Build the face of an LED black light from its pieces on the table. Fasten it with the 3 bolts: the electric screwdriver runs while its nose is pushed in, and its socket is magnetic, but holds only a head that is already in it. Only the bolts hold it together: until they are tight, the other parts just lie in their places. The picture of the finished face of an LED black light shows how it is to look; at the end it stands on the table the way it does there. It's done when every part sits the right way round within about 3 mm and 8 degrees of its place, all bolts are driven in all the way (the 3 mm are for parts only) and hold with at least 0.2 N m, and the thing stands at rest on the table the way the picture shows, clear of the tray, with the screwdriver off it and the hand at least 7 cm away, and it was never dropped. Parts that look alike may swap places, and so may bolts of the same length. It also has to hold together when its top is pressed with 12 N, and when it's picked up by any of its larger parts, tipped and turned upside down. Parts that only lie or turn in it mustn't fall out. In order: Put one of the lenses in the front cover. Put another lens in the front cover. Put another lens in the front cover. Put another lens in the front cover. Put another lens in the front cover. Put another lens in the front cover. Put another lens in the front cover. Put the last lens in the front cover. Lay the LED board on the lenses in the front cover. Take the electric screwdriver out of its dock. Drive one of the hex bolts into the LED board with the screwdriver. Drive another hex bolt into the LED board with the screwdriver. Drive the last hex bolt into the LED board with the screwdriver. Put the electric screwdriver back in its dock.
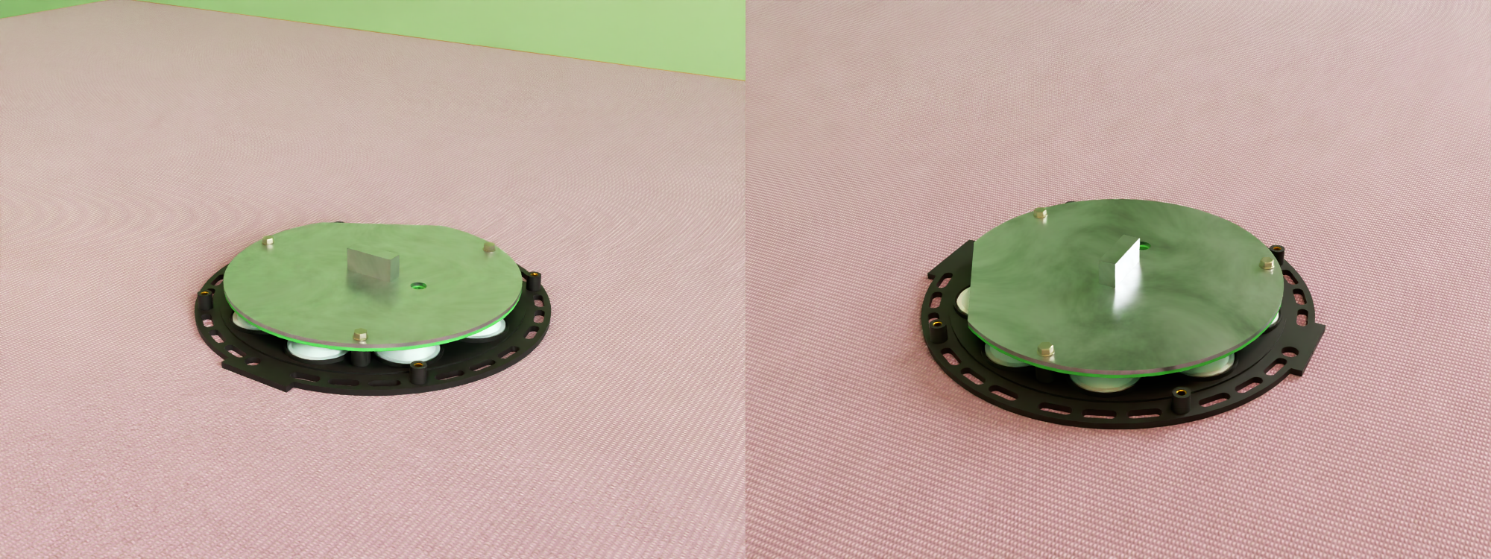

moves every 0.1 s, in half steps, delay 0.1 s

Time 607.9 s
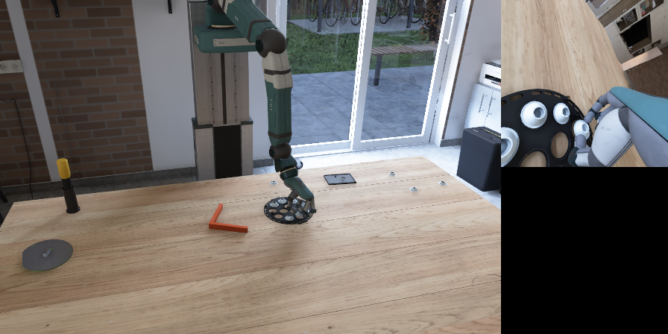C526 R540700553484596479577499437014t517527607i518567607m507545563e515562593

R500502504
R500502504
R501502503
hold
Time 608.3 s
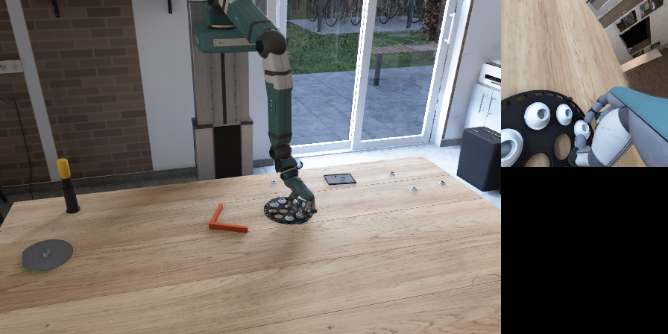C526 R540701554484597479578499437014t517527607i517567607m507545563e516563593

hold
hold
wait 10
Rt500506497
hold
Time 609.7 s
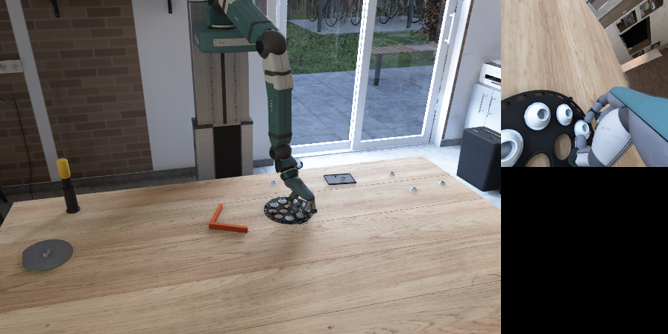C526 R540701554484597479578499437014t517527607i517567607m507545563e516563593

hold
hold
hold
hold
hold
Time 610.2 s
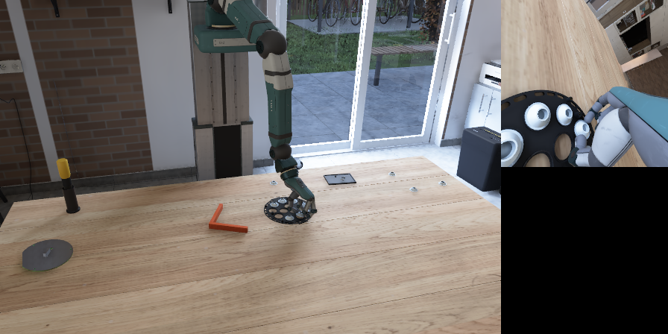C526 R540701554484597479578499437014t516527606i517567607m507545563e516563593

hold
hold
hold
hold
hold
Rt501506498
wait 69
Rt501505498i501496498
Rt500502499i500498499
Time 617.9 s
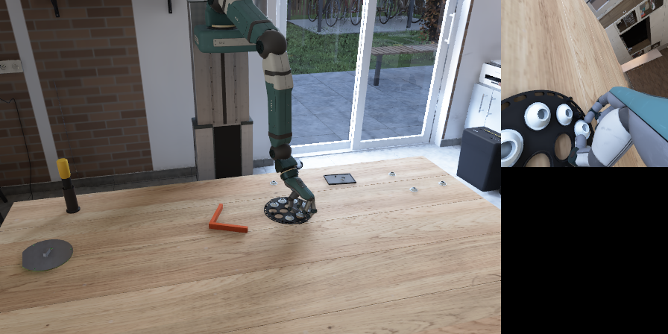C526 R540701554484597479578499437014t517527606i517567607m507545563e516563593

Rt500499500i500501500
Rt500497500i500502500
hold
Rm500499504
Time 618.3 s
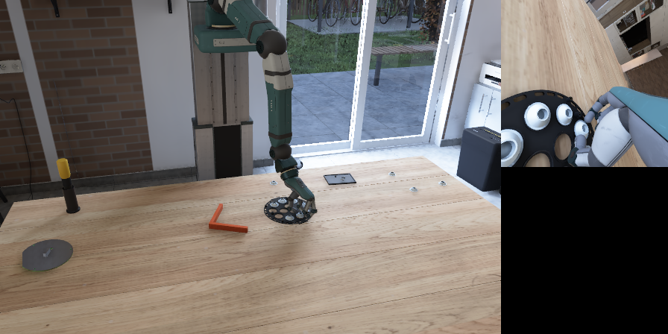C526 R540701554484597479578499437015t517526606i518567607m507545563e516563593

R500498500m500498507
R500484500i499501500m500498507
R501464498m500500506
R501444498503502499500m500500505
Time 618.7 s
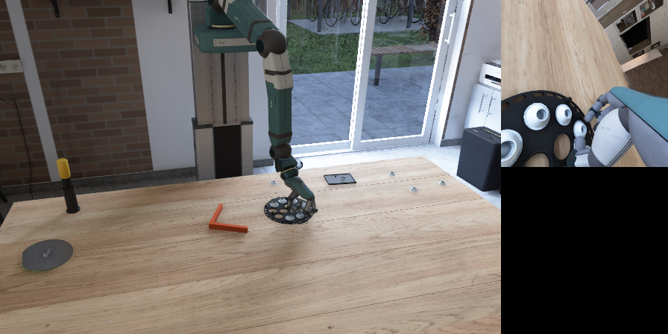C526 R540699554484597479578499437017t517524606i517569607m507543570e516559592

R499430502503506497500
R500418500504508495500
R501410498507510494500
R499408497507512494500
